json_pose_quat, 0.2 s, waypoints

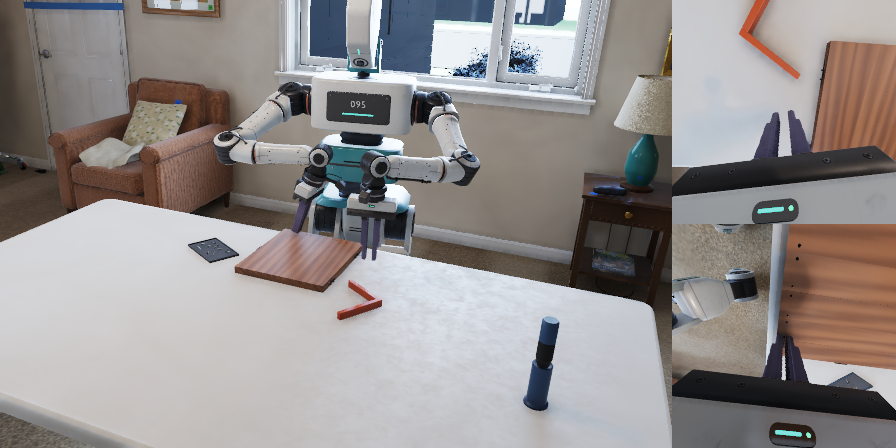R 314 -149 38, -5 -30 -95, 98 -19 0, 6. L 523 115 70, 0 -1 -100, 2 -100 1, 16. Base. Camera 2025 326 767, -91 -19 -37, -21 98 3
{"right": {"position": [0.314, -0.149, 0.038], "rotation": [0.098, 0.762, 0.630, -0.117], "gripper": 0.006}, "left": {"position": [0.523, 0.115, 0.070], "rotation": [0.003, 1.000, 0.012, -0.001], "gripper": 0.016}, "base": [0.000, 0.000, 0.000]}

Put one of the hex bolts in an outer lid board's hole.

{"right": {"position": [0.313, -0.150, 0.035], "rotation": [0.099, 0.761, 0.630, -0.118], "gripper": 0.000}}
